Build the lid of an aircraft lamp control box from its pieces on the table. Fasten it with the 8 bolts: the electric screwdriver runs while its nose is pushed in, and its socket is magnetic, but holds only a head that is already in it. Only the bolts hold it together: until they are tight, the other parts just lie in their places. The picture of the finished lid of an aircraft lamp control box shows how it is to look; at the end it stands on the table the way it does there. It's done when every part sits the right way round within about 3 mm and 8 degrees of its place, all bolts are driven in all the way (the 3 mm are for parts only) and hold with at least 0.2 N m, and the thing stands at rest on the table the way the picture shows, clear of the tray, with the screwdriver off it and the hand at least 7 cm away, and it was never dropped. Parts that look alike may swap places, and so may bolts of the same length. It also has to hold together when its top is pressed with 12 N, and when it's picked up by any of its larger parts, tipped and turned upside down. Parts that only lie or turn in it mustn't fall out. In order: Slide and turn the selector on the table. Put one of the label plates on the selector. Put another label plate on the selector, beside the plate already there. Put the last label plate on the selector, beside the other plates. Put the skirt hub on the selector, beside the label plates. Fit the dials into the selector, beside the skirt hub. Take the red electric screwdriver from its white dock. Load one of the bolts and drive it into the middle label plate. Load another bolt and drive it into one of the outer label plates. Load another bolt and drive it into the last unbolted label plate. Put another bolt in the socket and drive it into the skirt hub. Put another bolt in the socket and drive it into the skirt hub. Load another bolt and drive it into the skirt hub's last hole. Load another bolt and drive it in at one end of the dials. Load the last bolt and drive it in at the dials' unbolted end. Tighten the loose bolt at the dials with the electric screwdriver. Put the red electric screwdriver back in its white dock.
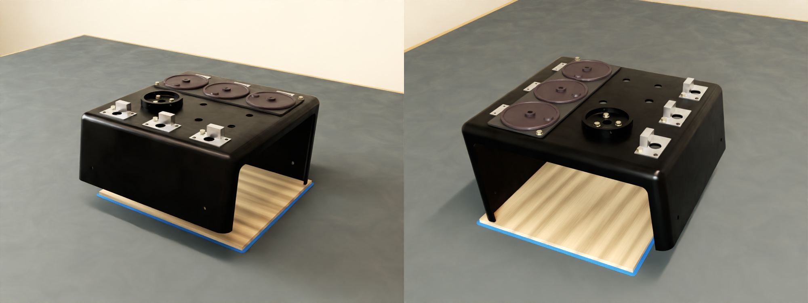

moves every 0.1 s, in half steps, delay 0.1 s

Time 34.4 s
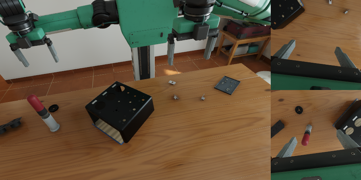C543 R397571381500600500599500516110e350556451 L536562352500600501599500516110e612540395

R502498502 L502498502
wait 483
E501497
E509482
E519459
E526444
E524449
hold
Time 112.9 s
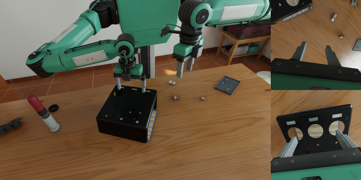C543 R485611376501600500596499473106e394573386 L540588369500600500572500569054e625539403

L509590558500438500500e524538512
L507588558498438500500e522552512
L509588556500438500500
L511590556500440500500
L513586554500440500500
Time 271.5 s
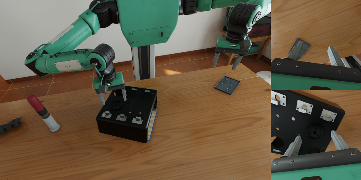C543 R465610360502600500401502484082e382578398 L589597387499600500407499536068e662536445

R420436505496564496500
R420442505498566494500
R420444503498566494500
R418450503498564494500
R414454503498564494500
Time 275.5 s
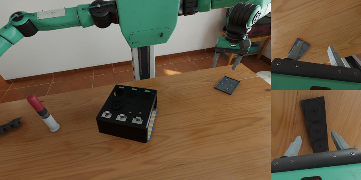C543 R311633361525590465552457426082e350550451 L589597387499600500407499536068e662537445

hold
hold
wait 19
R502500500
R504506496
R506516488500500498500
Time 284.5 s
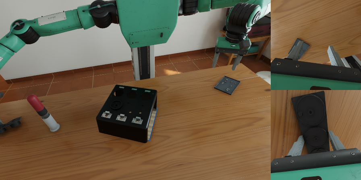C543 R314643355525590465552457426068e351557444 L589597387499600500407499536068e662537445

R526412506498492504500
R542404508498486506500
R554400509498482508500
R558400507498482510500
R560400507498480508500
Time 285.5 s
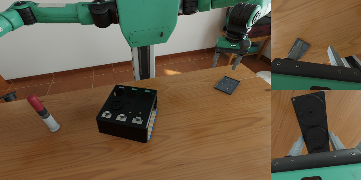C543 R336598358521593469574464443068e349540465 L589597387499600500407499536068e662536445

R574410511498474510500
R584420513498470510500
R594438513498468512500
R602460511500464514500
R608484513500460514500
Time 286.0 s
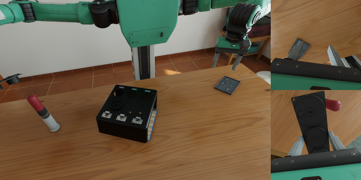C543 R356577360519594473588472463068e349538467 L589597387499600500407499536068e662536445

R610502515500460514500
R610514517500460512500
R610520517500460512500
R610520517500460512500
R612520519500460512500
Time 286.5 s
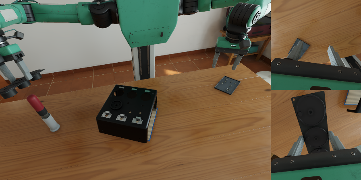C543 R383579363515597479599484497068e349540463 L589597387499600500407499536068e662536445

R610520517502460510500
R608520515502460510500
R610522515502460510500
R610520515502460510500
R606520517504460510500
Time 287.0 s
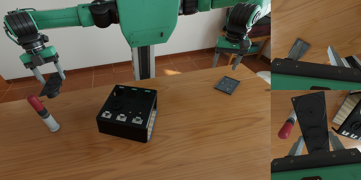C543 R412585367511598485595494532068e350548448 L589597387499600500407499536068e662536445

R606520517504460508500
R608520517502460508500e543554394
R610520515504460508500
R610522513504460508500
R612526515504460506500
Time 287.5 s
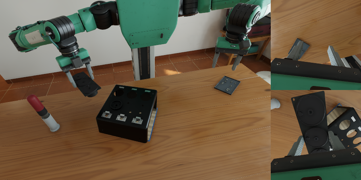C543 R439591371507599491577500563068e360563422 L589597387499600500407499536068e662538445

R608530517504460506500e575532405
R606530517506462506500e577512413
R604532515506462504500e579500415 Le498498494
R602534513504462504500e579500421
R596536513506464504500e579498429
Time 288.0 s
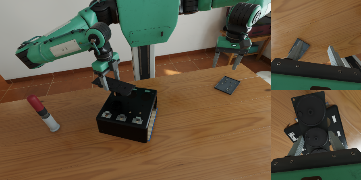C543 R468600374503600498550500587068e379569397 L589597387499600500407499536068e662536445

R582536513504468502500
R548538510502480500500
R516534506
R500522502
R496514502
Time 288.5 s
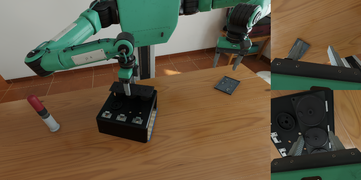C543 R485610376501600501529499596068e393572386 L590597387499600500407499536068e662536445

R498504502
hold
hold
hold
hold
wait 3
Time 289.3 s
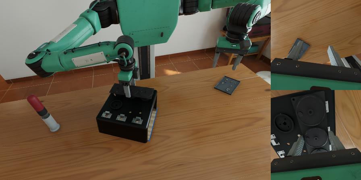C543 R484613376501600501530499596068e393573387 L589597387499600500407499536068e662536445

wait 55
R498498502500500502500
hold
R500500502
R500502504
R500502504
R500500502
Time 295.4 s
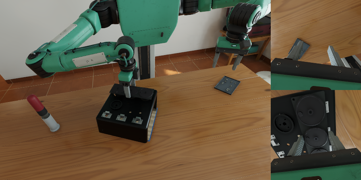C543 R484613376500600501530499596068e393573387 L589597387499600500407499536068e662536445

R500500502
hold
hold
R500498502500498500500
hold
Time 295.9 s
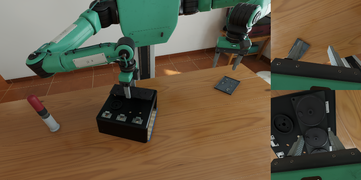C543 R484614376500600501530499596068e393574387 L589597387499600500407499536068e662536445

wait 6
R500500502
R498504504
R498510504e498500500
R498514504
R500514502
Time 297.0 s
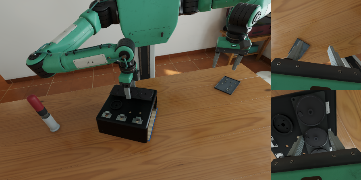C543 R484616376500600501529499596068e393574387 L589597387499600500407499536068e662537445

R500510502
R498508502
R498504502
hold
R498502502
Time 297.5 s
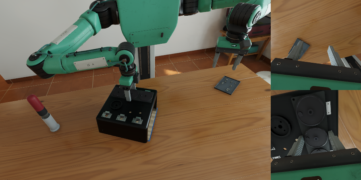C543 R484619376500600502529499596068e392575388 L589597387499600500407499536068e662537445

hold
hold
L498498502
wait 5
R498500502
R498498502498500502514
R498498502498500502512
hold
R498498502500500500500
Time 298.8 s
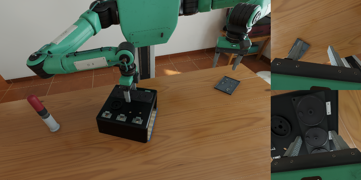C543 R484619376500600501529499596079e393575387 L589597387499600500407499536068e662537445

hold
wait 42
R500492502 L500490502
R500480502e502480500 L500478502e498480494
R500466502e502464500 L498466502e498466494
R500454500e502452500 L498456502e498454494
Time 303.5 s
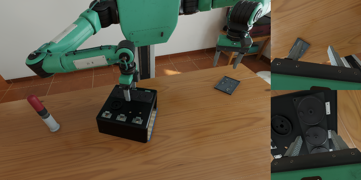C543 R484616376500600501529499596080e393574387 L589594387499600500407499536068e662536445

R498450502e502450500 L498450504e498448496
R498440502e500440500 L500438502e498440496
R498432502e502434500 L500430502e498434494
R500426502e502428502 L500428502e498430494
R500424502e502424502 L498426502e500424492
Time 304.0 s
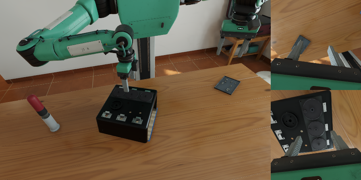C543 R484601376500600501529499596080e392559387 L589579387499600500407499536068e662521445

R500426502e504426506 L498424502e500424492
R500426502e504428508 L500426502e502426490
R500430502e504432510 L500430502e504432488
R500438502e504438512 L500438502e506438486
R498446502e504446514 L500446504500500500500e506444486
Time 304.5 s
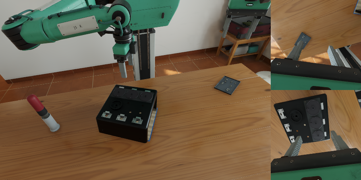C543 R484582376500600501529499596080e392540386 L589560387499600500407499536068e661502446

R498456502e504456514 L500456502e508454486
R500468502e506468514 L500468502e508466486
R500482502e506480514 L500480502e508478486
Re504492512
R500498502 Le504498490
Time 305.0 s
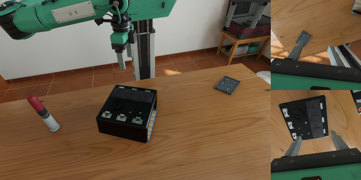C543 R484574376500600501529499596080e392530386 L589552387499600500407499536068e661492446

R500498502e504500506 L498500504
hold
hold
hold
hold
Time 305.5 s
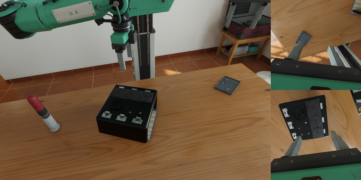C543 R484574376500600501529499596080e393530388 L589552387499600500407499536068e662492445

hold
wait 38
R494500502500500500483 L500502504500502500460
R484500500 L506512510500508500460
R466502496500502500500 L514530518500518500460
R440504491 L524552528500534500477
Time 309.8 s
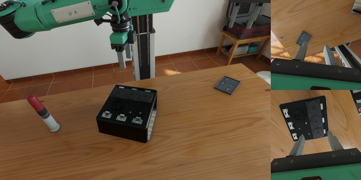C543 R483574376499600501529499596063e391530388 L590553387499600500408499538034e662492446

R416508489 L532570536500546500500
R400510487500502500500 L540584544498552500500
R394512487 L544590546498556500500
R394514487498502500500 L546592548500558500500
R394516485498502500500 L546594546500558500500e514528550
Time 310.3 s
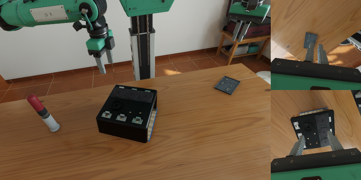C543 R462577373500600501530499595063e374526403 L599572396499600500430499571011e668502458

R394514483 L542594544500558500500
R396512481500504500500 L540590542498558500500
R398512481 L542588544498558500500
R398512481 L542588546500558500500
R396514483498502500500 L544590548500556500500
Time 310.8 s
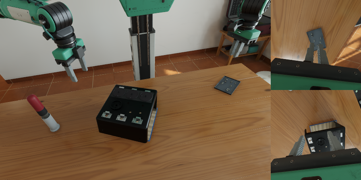C543 R434581368500600501533499595063e360519423 L610596408499600500476500597011e671509471

R396514483 L544592546500556500500e502512524
R396514485 L542592544498558500500
R394514485500502500500 L540592544498558500500
R394518489500504500500 L540594546500558500500
R396514489e490492534 L538588544500556500500
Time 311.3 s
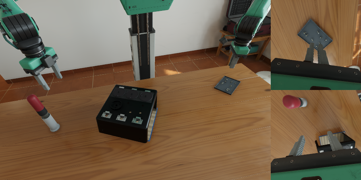C543 R407585363501600500534499594063e353511437 L621621419499600501527500596011e671513477

R400512489 L536584544500554500500
R416508489498502502500 L532570538498544500500e498526506
R442504491 L522548528498532500500
R466502498 L514528518500518500500
R486500500 L506510506500508500500
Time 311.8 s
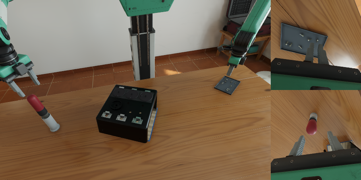C543 R384588360500600500536500593063e351509444 L629641429499600501565500576011e671518478

hold
hold
hold
hold
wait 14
R500502502
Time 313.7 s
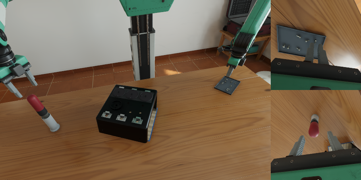C543 R382588360500600499536501593063e351508444 L630642430499600501567500574011e671519478

R500510498
R500520494
R500530492
R500542494
R500552498
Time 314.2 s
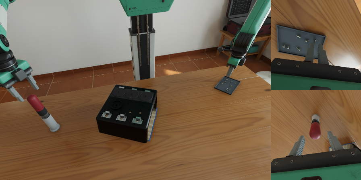C543 R382593358500600500536500593063e352510442 L630642430499600501567500574011e671519478

R500558500
R502560502500500500500
R500556502
R500550502
R500536502
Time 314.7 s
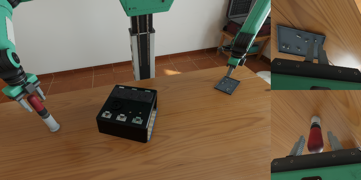C543 R382609358500600500536500593063e353515438 L630642430499600501567500574011e671519478

R502524502e504504488
R500512502
R498506502
hold
hold
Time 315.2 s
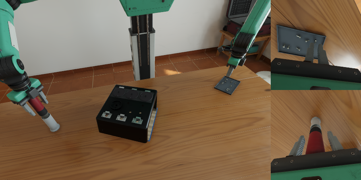C543 R382614358500600500536500593063e354516436 L630642430499600501567500574011e671519478

R500498502500500500460
R500498502500500500460
R500498502500500500460
R502498502500500500464
hold
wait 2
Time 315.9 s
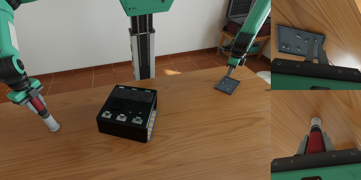C543 R382614358500600500536500593037e354517436 L630642430499600501567500574011e671519478

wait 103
L500504500
L502510498
L506520494498500498500
L506526492
L506528494
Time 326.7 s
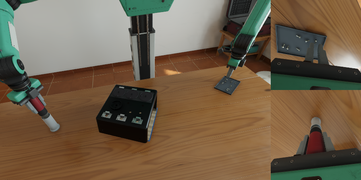C543 R382614358500600500536500593037e354517436 L631644429500600501567500574011e671520476

L504524500
L500518502
L500512502
L500508502
L500506502
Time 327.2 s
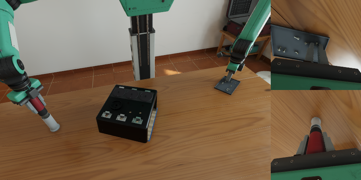C543 R382614358500600500536500593037e354517436 L631650428500600500567500574011e670523473

hold
hold
hold
L500500502500502500489
hold
hold
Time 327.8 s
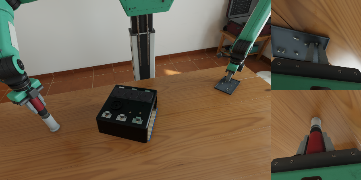C543 R382614358500600500536500593037e354517436 L631651428500600500568500574003e670523472

hold
hold
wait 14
R500490502 L500496502
R500482502 L500492502
R500464502 L500482500
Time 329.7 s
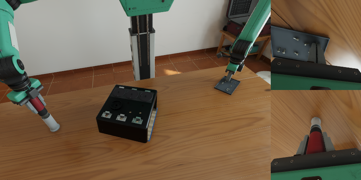C543 R382614358500600500536500593037e354516436 L631651428500600500568500574002e670523472

R500446502 L496472500498498502500
R500438502 L480468490498494508500
R502436504 L458468476498490516500
R500434502 L440472463498486524500
R502434500 L432478459498484528500
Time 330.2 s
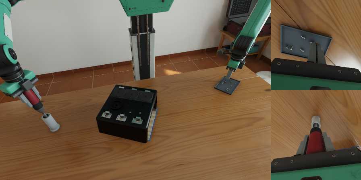C543 R382602358500600500536500593037e353513439 L627644426495600499565504576002e670521474

R508432502 L426480455498484528500
R524432504 L424482455500484528500e492508462
R556446503500498500500 L426480455500484530500
R588464501500494500500 L428480455500484530500
R606478501500494500500 L428482457500484530500
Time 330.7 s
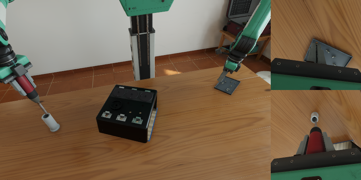C543 R387586358500600500536500593037e352510441 L608639414471595496550519584002e669523467

R608480505500494500500 L428484457502484530500
R608482505500494498500 L428482457504484530500
R610480505500494498500 L426480457504484528500e486522462
R612482505500494500500e529524434 L426478457504486528500
R612482503500494500500 L426476457504488530500
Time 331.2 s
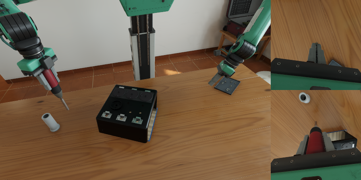C543 R415582358500600500530500595037e356516430 L588635402448585492531527591002e666528459

R616482503500494498500 L428476457506486532500
R614486505500494498500 L430480457506486530500
R614486505500494500500 L428478457506488530500
R614484503500494500500 L426478457506488530500
R614484503500494498500e569520421 L428476457508488530500
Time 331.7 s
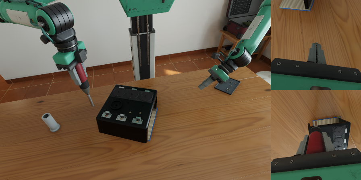C543 R444579359500600500525500597037e367523411 L569629390428568489513528595002e661538452

R612482503498494498500 L428474457508490530500
R612482503498494500500 L430474457508490530500
R612484503500494500500 L430474457510490530500
R614484503500494498500 L432474457510492530500e458550474
R612484505500494498500 L432474459510492530500
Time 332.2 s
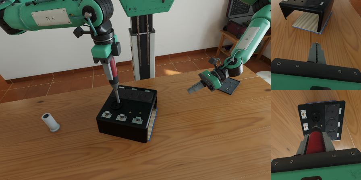C543 R474575359500600500520500598037e387528391 L551623378413548487497521598002e652551447

R610484507500494500500 L430474459510494530500
R610482507500494500500e600500447 L428476459512494530500
R610482505498494498500 L428476457512494530500
R608484505498494498500 L430478457510494530500
R600484507500494500500 L440480465508496524500
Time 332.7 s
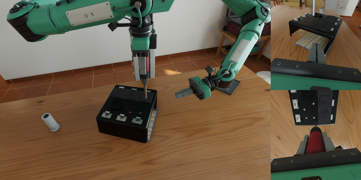C543 R503572359501600500515500599037e412529377 L533617367404524485487509599002e639564441

R590482507500494500500 L454482472508498520500
R566486505 L470484482506498514500
R540492502 L480490490504500508500
R516494502
L496498500500500502500
